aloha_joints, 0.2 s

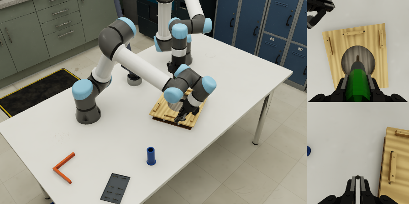R joints 18 29 83 84 99 165, 550 -162 133, -40 -29 -87, -57 82 -1, 6. L joints 37 10 92 102 90 -38, 417 -25 262, 1 -1 -100, -97 -26 0, 30. Camera 1286 -1002 1202, -56 51 -65, 69 72 -3
[0.654, 0.166, 1.612, 1.781, 1.565, -0.658, 0.35, 0.307, 0.506, 1.445, 1.458, 1.721, 2.882, 0.07]

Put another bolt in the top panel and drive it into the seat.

[0.573, 0.075, 1.694, 1.764, 1.562, -0.739, 0.22, 0.376, 0.519, 1.418, 1.433, 1.684, 2.943, 0.00]
